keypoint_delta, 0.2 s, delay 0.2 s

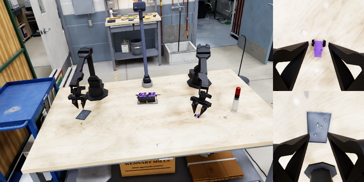R -514 921 1330, 0 100 1, -98 0 19, 40. L 355 970 1218, -21 96 -20, -68 0 74, 44. Camera 1003, -5 52 85, 100 9 0

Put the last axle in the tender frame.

R500500500504500499496500501 L500506499
